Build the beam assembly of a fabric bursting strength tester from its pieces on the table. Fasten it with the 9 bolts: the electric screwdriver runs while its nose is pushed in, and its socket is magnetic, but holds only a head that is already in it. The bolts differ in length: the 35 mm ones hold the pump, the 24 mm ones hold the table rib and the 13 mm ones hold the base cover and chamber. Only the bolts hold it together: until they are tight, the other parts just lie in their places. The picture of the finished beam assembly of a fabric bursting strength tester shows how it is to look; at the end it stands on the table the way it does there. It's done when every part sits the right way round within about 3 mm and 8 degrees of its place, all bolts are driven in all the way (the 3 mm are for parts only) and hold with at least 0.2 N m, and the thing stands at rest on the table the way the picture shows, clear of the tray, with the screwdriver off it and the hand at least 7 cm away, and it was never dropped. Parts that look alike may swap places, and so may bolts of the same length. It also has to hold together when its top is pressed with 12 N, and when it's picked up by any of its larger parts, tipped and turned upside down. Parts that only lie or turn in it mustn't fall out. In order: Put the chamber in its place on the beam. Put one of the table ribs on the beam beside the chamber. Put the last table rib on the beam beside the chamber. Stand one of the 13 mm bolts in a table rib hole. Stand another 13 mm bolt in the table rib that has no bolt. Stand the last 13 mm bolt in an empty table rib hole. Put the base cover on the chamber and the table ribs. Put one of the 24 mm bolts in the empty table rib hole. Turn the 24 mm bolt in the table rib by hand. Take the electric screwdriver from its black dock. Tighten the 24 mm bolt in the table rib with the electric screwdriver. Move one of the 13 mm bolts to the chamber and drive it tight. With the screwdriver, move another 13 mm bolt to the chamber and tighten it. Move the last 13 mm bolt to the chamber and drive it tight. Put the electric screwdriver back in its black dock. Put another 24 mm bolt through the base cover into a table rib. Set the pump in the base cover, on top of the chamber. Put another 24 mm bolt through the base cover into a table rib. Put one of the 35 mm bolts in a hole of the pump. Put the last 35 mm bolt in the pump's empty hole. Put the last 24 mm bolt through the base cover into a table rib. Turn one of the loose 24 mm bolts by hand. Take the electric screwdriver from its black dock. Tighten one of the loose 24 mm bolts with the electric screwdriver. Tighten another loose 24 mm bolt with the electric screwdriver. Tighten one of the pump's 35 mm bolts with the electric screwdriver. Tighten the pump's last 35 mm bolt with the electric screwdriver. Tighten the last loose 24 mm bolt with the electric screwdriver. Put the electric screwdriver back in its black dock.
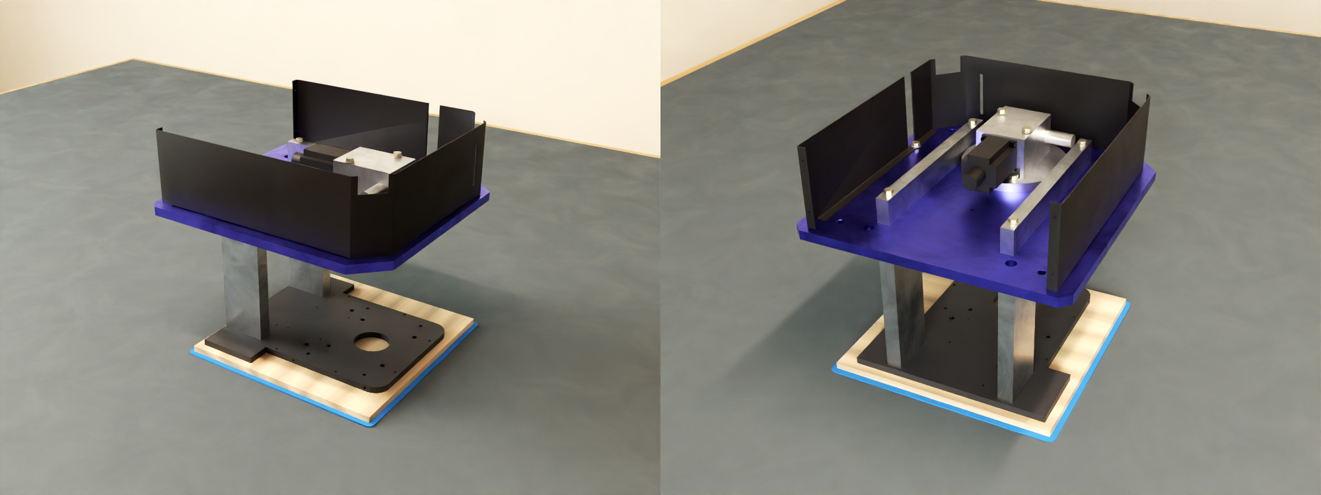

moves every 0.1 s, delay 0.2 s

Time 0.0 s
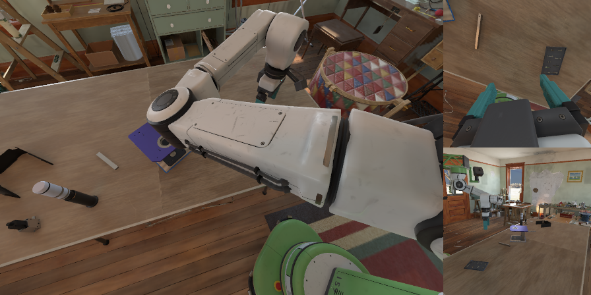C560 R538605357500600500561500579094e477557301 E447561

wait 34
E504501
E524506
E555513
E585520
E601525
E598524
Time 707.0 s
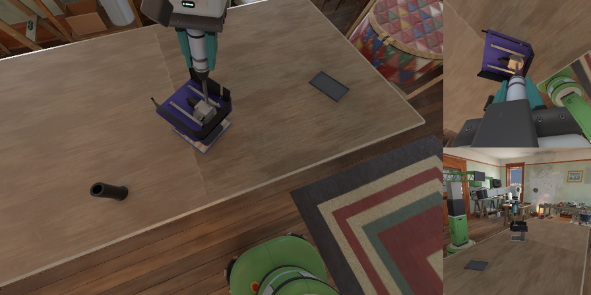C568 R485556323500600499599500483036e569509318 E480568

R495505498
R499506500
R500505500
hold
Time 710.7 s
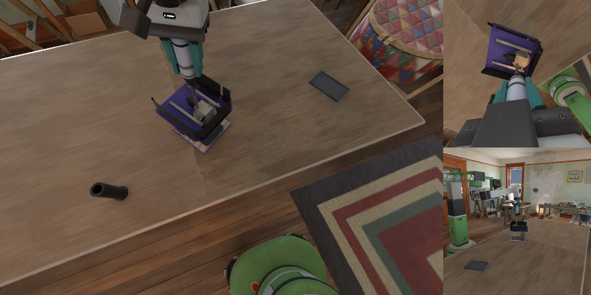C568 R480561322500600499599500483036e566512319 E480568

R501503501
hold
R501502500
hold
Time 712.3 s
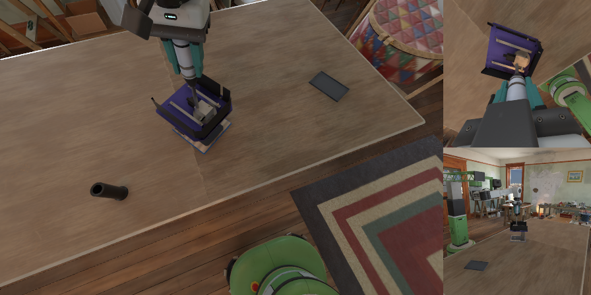C568 R480561322499600499599501483036e566512319 E480568

hold
R500503499
hold
hold
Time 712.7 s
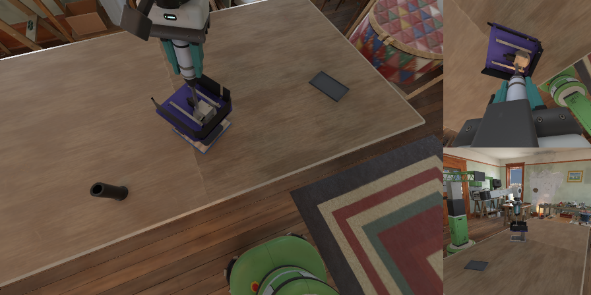C568 R480561322499600499599500483036e566512319 E480568

hold
Re500498500
hold
hold
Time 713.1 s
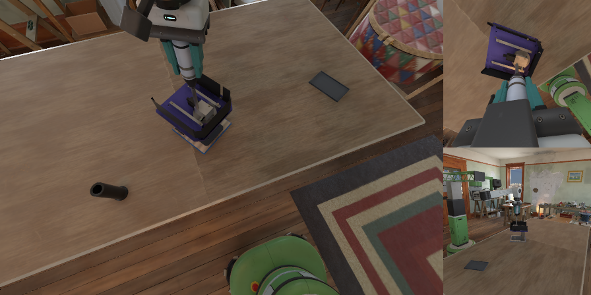C568 R480561322500600499599500483036e566512319 E480568

R500503500
hold
hold
R501503500
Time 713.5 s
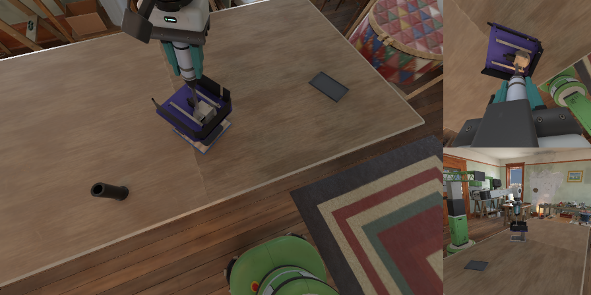C568 R480562322500600499599500483036e566512319 E480568

hold
hold
hold
hold
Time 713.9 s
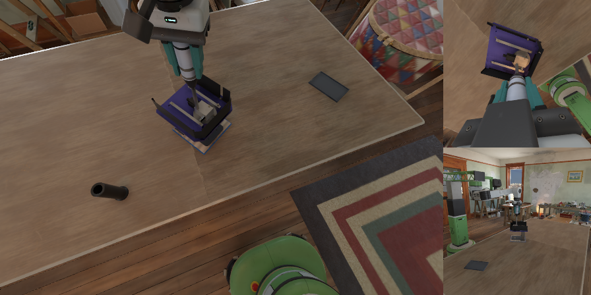C568 R480562322499600499599500483036e566512319 E480568

R500503500
hold
R501503500
hold
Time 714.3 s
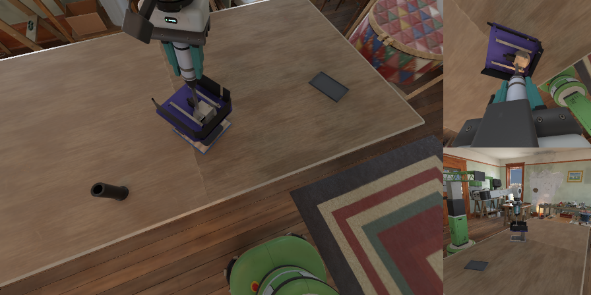C568 R480562322500600499599500483036e566513319 E480568

R501503500
hold
hold
hold
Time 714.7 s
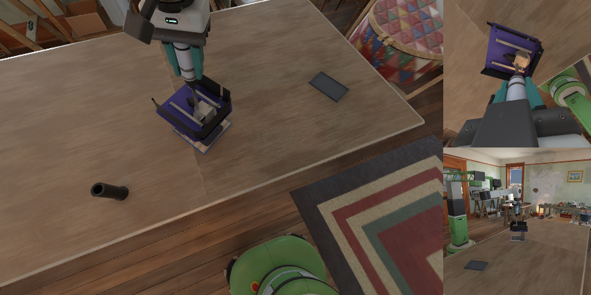C568 R480562322499600499599501483036e566513319 E480568

R500503500
hold
hold
hold
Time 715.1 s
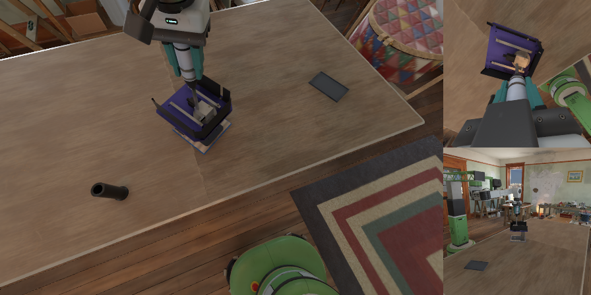C568 R480563322499600499599500483036e566513319 E480568

R500503500
hold
R500503500
hold
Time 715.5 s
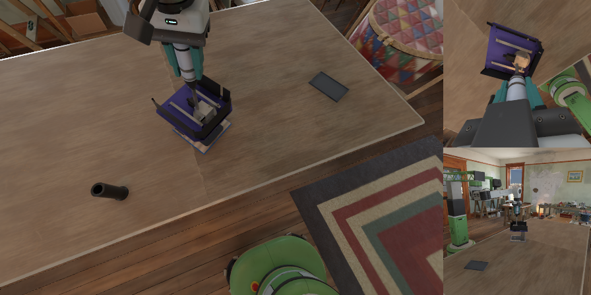C568 R480563322500600499599500483036e566513319 E480568

hold
hold
hold
hold
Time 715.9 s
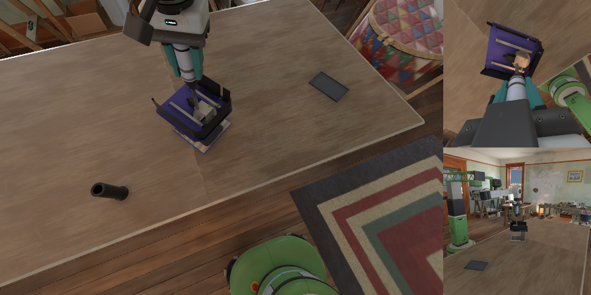C568 R480563322500600499599500484036e566513319 E480568

hold
hold
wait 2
R500498500
R501493501
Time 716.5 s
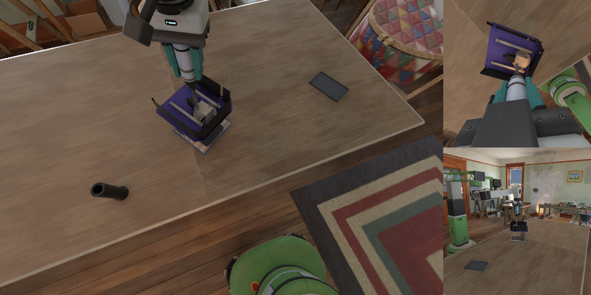C568 R480563322500600499599500483036e566513319 E480568

R505486502
R512479504
R524484507
R532495511e530497493
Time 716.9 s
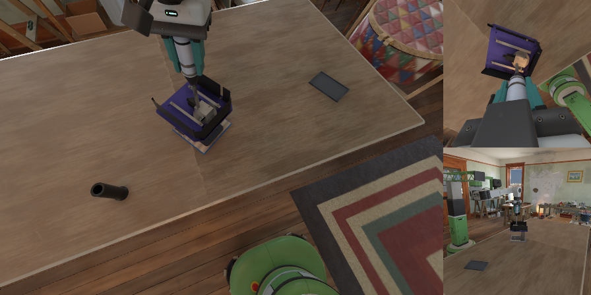C568 R483557323500600500599500483036e568510319 E480568

R530506511
R521513508
R511513504
R504510501
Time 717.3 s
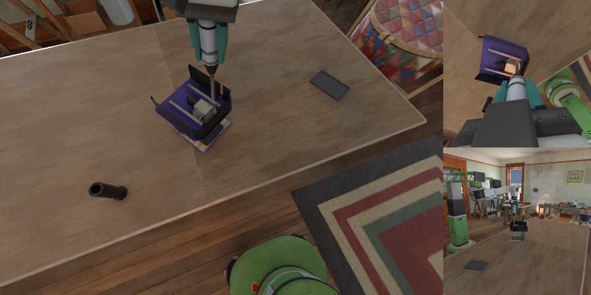C568 R495559327500600499599500483036e579510316 E480568

R501506500
R501503501
R501501501
hold
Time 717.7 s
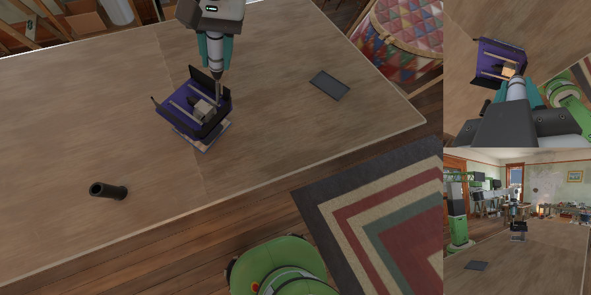C568 R495562327500600499599500483036e580513316 E480568

R500499499
hold
hold
hold
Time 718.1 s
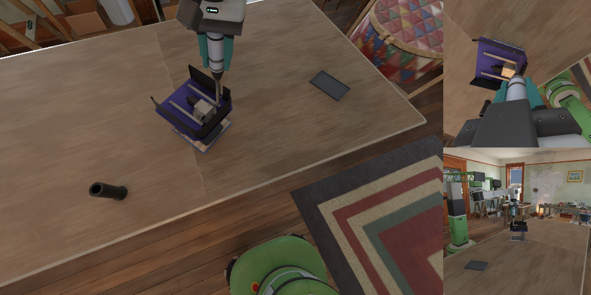C568 R495562327500600499599500483036e580513316 E480568

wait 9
R500499500
R500500500
R500501500
R500501500
R500501500
R500500501
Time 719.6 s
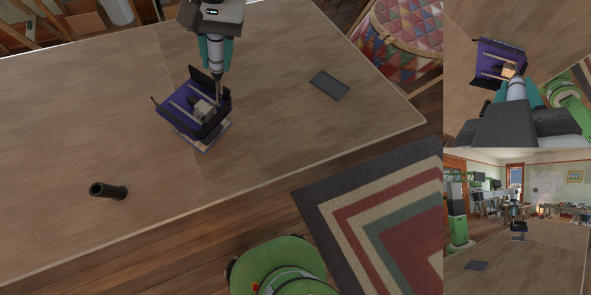C568 R495563327500600499599500483036e580513316 E480568

hold
R499499499
hold
R499499498
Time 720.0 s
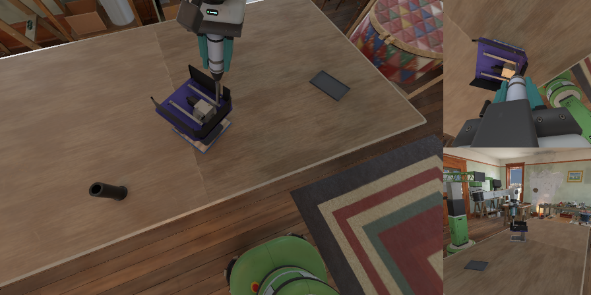C568 R495563327500600499599500483036e580514316 E480568

R500499499
R501499499
R502499499
R502499499
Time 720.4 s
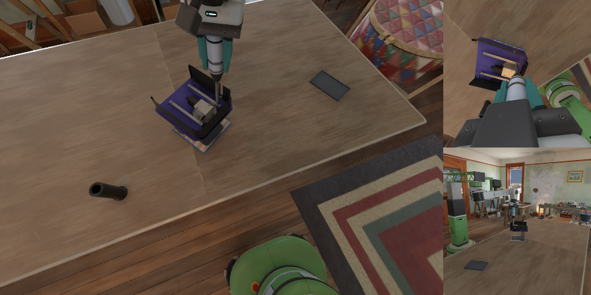C568 R495563327500600500599500483036e580513316 E480568

R502499500
R502500501
R501500501
R500500502
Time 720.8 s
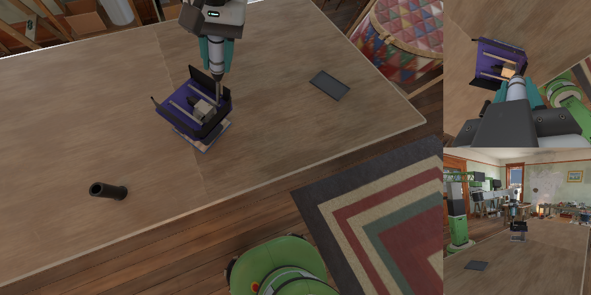C568 R496563327499600500599501483036e581514316 E480568

R499500502
R499500502
R499500501
R499500500
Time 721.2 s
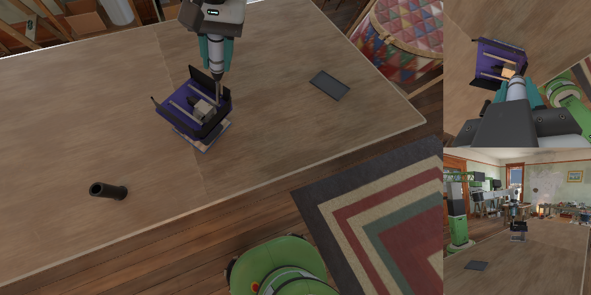C568 R495563328500600498599500483036e580514316 E480568

R498500498
hold
R500499497
R501499497
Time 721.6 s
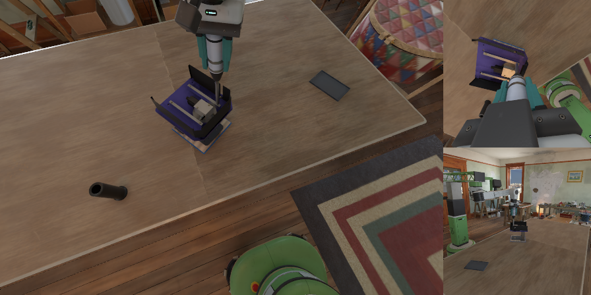C568 R495563328500600499599500483036e580514316 E480568

R501499499
R501499502
R501500502
R501502501
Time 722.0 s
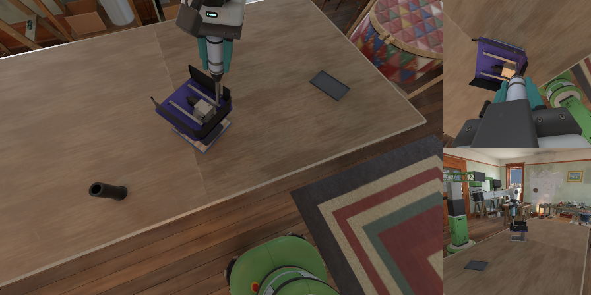C568 R495563327500600500599500483036e580514316 E480568

R500503500
R500503500
R500503500
hold
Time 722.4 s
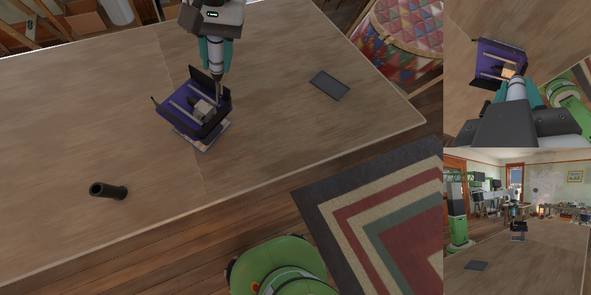C568 R495564328500600499599500483036e580514316 E480568

R500502500
hold
R500502500
hold
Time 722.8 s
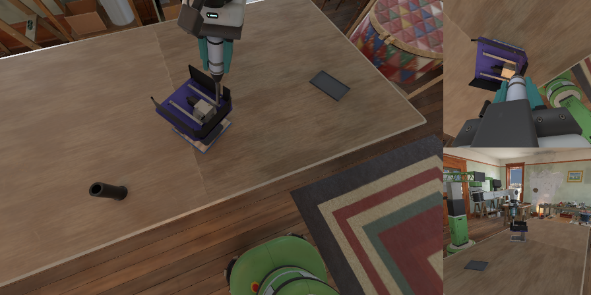C568 R495564328500600499599500483036e580515316 E480568

hold
hold
R501502500
hold
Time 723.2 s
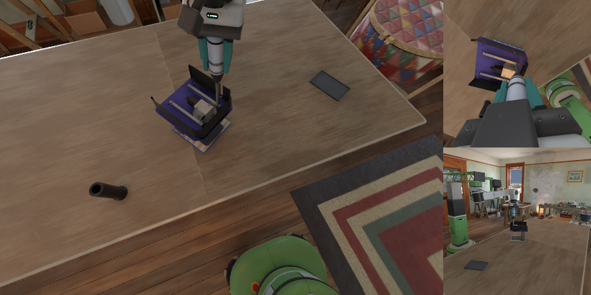C568 R495564328500600499599500483036e580515316 E480568

R500502500
hold
hold
R500502499
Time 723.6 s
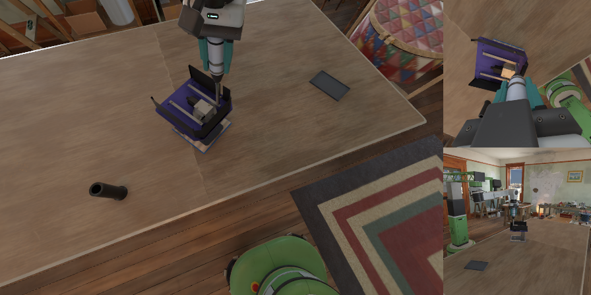C568 R495564328500600499599500483036e580515316 E480568

hold
hold
hold
R500502500
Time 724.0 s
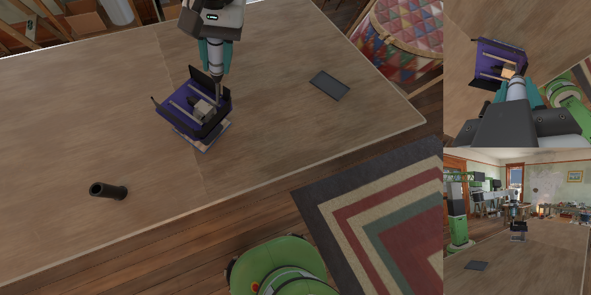C568 R495564327500600500599500483036e580515316 E480568

hold
hold
hold
hold
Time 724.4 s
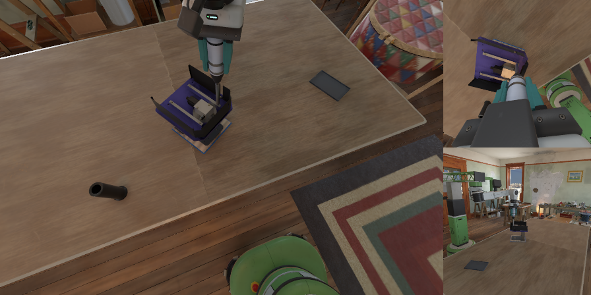C568 R495564328500600499599500483036e580515316 E480568

hold
hold
hold
R500502500
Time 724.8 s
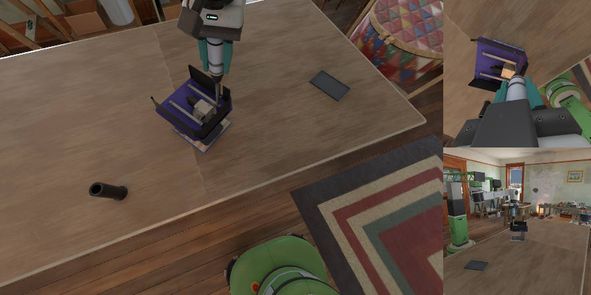C568 R495564328500600499599500483036e580515316 E480568

hold
hold
R500503500
hold
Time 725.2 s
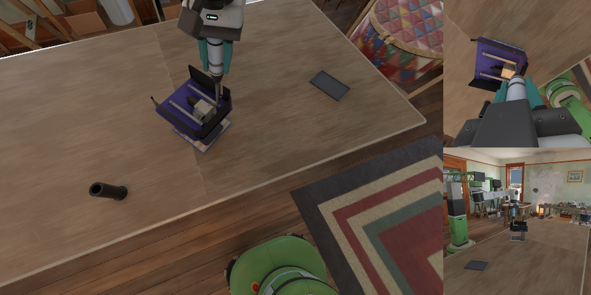C568 R495564328500600499599500483036e580515316 E480568

hold
R501502500
hold
hold
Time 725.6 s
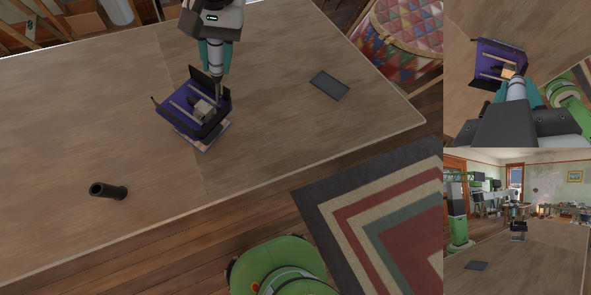C568 R495565328500600499599500483036e580515316 E480568

hold
hold
hold
R501502500
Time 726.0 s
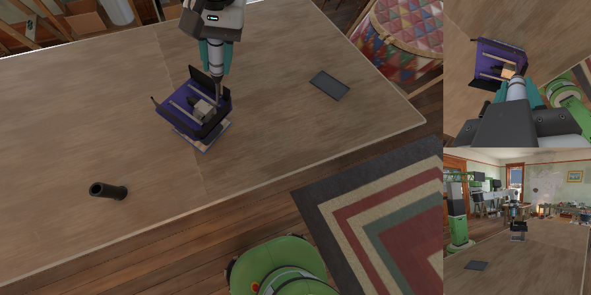C568 R495565328499600499599500483036e580515316 E480568

R501503500
hold
R500503500
hold
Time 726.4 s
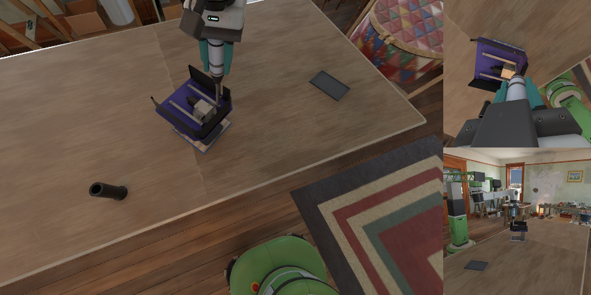C568 R495565328499600499599501483036e581515316 E480568

hold
hold
hold
R500503500
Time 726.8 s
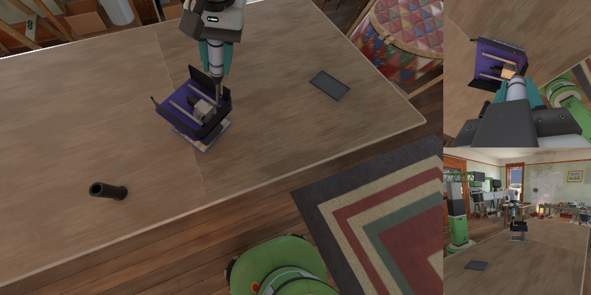C568 R495565328499600499599500483036e580516316 E480568

hold
R500503500
hold
hold
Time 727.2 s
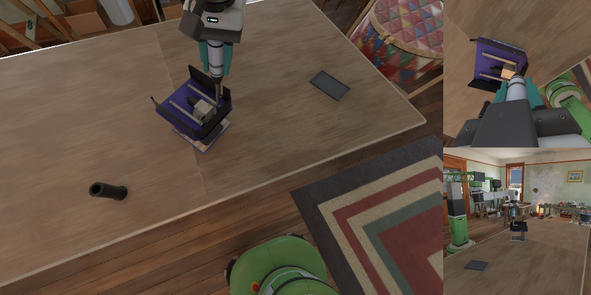C568 R495565328500600499599500483036e580516316 E480568

R500503500
hold
hold
R501503500
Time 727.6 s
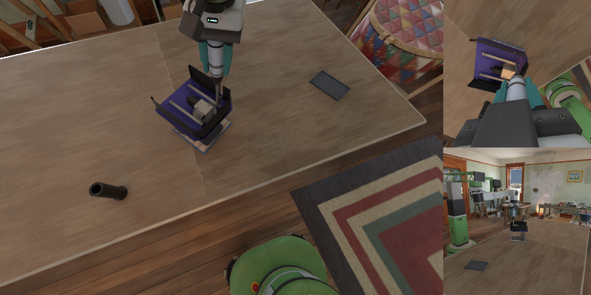C568 R495566328500600499599500483036e580516316 E480568

hold
hold
hold
hold
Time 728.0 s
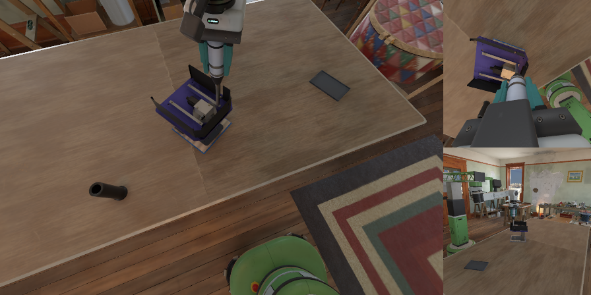C568 R495566328500600499599500483036e580516316 E480568

hold
hold
hold
hold
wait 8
